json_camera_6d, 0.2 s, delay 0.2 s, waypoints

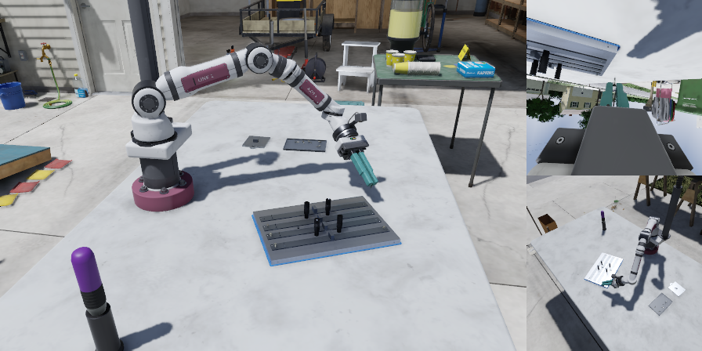R 287 14 1094, 34 82 -46, 91 -15 39, 6. Camera 1355, -3 -89 -46
{"arm": {"position": [0.287, 0.014, 1.094], "rotation": [-0.248, 0.552, 0.796, 0.908, -0.155, 0.390], "gripper": 0.006}}

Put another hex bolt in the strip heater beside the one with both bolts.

{"arm": {"position": [0.282, 0.062, 1.023], "rotation": [-0.063, 0.700, 0.711, 0.966, -0.136, 0.220], "gripper": 0.000}}
